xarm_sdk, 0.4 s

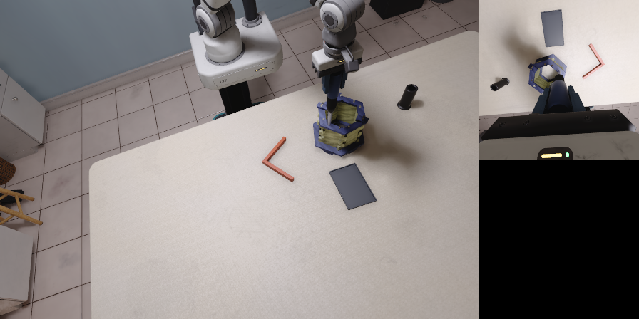R 529 244 314, 0 2 -100, 2 -100 -2, 34. Base. Camera 1062 -42 937, -53 -2 -85, 23 96 -17
arm.set_servo_cartesian([529.3, 243.7, 314.2, -178.8, 0.1, 1.0])
arm.set_gripper_position(263)
base.move(0.0, 0.0, 0.0)

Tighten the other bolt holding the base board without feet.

arm.set_servo_cartesian([543.8, 234.1, 313.6, -175.8, 4.0, 0.9])
arm.set_gripper_position(152)
